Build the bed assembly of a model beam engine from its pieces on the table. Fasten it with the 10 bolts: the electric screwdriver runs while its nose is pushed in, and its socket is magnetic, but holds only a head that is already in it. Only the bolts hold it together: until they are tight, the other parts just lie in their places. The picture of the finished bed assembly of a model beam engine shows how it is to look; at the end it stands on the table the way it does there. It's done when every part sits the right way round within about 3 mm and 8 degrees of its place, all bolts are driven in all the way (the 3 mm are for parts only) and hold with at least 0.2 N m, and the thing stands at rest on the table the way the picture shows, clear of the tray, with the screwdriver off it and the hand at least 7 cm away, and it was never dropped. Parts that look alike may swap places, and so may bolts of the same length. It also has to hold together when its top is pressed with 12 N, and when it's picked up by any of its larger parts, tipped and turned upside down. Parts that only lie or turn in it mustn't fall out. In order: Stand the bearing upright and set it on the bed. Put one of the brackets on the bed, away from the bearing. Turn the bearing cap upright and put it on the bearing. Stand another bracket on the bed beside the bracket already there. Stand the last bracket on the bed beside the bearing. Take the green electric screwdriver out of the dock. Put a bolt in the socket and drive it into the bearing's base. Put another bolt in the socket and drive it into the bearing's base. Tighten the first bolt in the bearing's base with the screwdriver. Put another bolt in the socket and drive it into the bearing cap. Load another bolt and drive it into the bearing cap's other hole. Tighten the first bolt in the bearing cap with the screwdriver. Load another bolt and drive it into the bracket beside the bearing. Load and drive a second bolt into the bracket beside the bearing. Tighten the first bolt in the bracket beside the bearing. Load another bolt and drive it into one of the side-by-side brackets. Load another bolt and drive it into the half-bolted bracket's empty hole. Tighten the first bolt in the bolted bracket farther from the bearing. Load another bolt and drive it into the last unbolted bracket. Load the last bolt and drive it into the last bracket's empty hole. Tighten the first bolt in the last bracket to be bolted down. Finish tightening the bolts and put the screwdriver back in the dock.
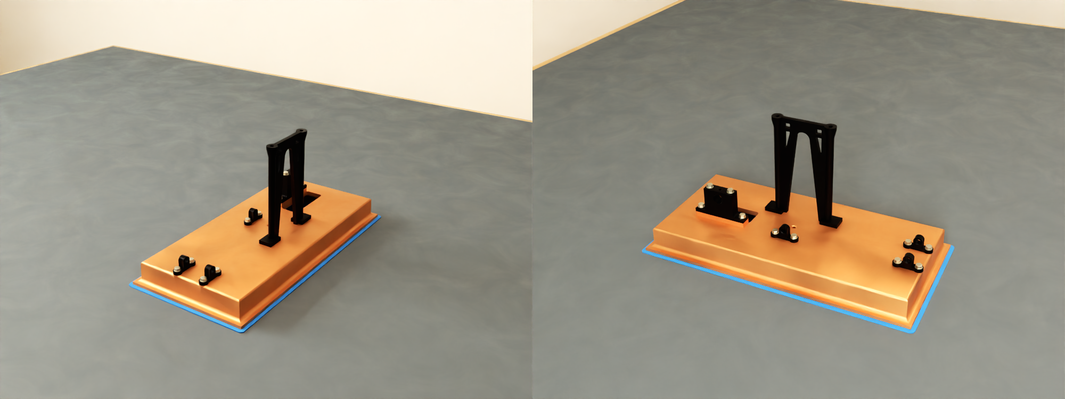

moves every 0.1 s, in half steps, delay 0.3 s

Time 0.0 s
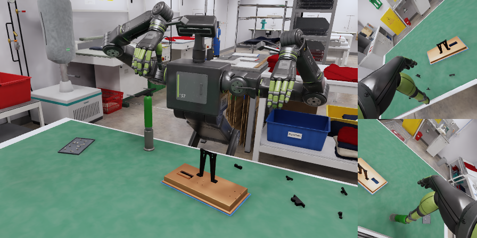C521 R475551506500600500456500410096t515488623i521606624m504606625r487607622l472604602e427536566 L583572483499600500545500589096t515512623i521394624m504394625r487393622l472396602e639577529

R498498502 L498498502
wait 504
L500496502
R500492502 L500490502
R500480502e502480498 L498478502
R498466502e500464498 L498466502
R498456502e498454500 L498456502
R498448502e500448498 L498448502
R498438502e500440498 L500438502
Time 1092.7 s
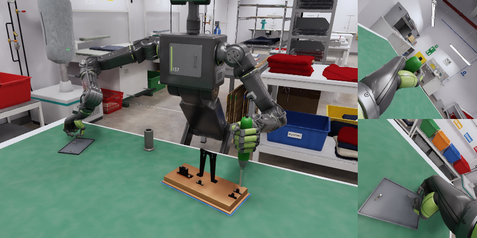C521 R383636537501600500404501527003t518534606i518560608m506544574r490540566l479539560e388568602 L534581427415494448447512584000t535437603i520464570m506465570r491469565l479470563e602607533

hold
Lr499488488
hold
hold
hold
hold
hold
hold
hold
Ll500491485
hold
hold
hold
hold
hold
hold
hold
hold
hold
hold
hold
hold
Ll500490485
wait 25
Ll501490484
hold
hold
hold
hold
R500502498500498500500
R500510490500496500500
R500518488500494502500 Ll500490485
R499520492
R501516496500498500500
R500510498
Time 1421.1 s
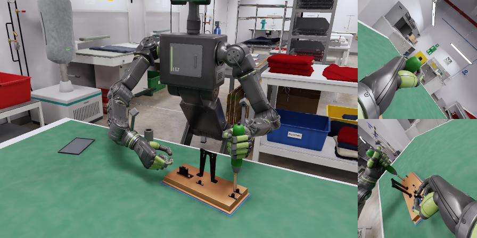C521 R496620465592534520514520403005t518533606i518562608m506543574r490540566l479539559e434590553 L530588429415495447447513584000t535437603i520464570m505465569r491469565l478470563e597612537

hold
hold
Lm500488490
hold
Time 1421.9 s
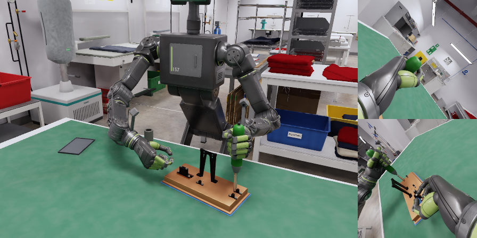C521 R496620465592534520514520403005t518533606i518562608m506543574r490540566l479539559e434590553 L530588429415495447447513584000t535437603i520464570m505465569r491469565l478470563e597612537

hold
hold
hold
hold
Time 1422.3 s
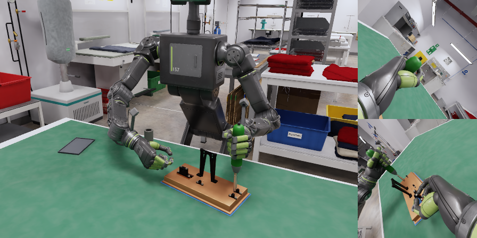C521 R496620465592534520514520403005t518533606i518562608m506543574r490540566l479539559e434590553 L530588429415495447447513584000t535437603i520464570m505465569r491469565l478470563e597612537

Ll501490484
L500500502r499487489
L500498502
L500496502
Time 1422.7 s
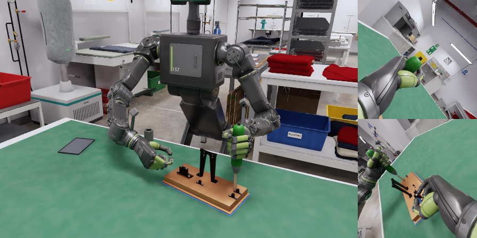C521 R496620465592534520514520403005t518533606i518562608m506543574r490540566l479539559e434590553 L530588429415495447447513584000t535437603i520464570m505465569r491469565l478470563e597612537

L500496502
L498496502
Ll500490485
L500498502r498487489
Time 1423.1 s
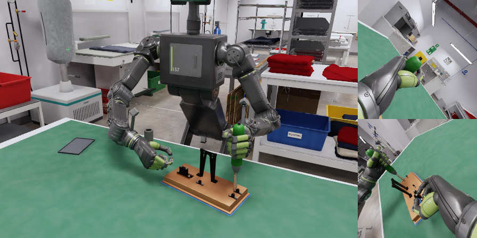C521 R496620465592534520514520403005t518533606i518562608m506543574r490540566l479539559e434590553 L530587429415495447447513584000t535437603i520464570m505465569r491469565l479470563e597612537

L500500502
L500502502
L500504502
L500504502
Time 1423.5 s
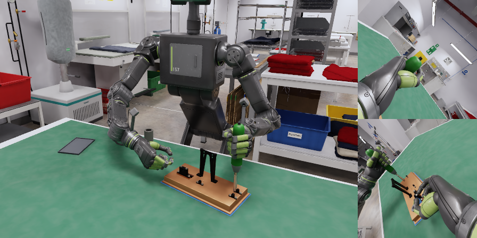C521 R496620465592534520514520403005t518533606i518562608m506543574r490540566l479539559e434590553 L530587429415495447447513584000t535437603i520464570m505465569r491469565l479470563e597611536

hold
Lm500489489l500491485
hold
hold
